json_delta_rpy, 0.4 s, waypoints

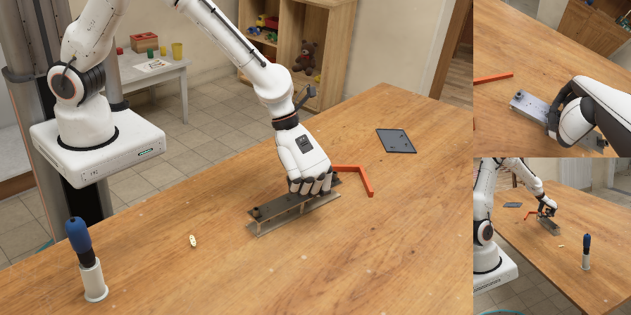R 611 319 53, -15 16 -98, 98 -12 -17, 0, tips 25 57 154, 27 76 157, 9 62 93, -14 60 83, -31 58 75. Base. Camera 1120 -405 717, -61 57 -55, 68 74 1

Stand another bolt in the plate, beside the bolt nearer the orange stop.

{"arm": {"position": {"x": 3.9, "y": 0.5, "z": 0.5}, "rotation": {"roll": 1.3, "pitch": 8.0, "yaw": 0.1}, "thumb": {"thumb_x": 0.0, "thumb_y": 3.2, "thumb_z": -1.2}, "index": {"index_x": -0.1, "index_y": -2.2, "index_z": -0.8}, "middle": {"middle_x": -0.1, "middle_y": 0.2, "middle_z": 0.3}, "ring": {"ring_x": -0.1, "ring_y": 0.2, "ring_z": -0.3}, "little": {"little_x": 0.3, "little_y": -0.5, "little_z": 0.4}}, "base": {"forward": 0.0, "left": -0.3, "turn_left": 0.0}}
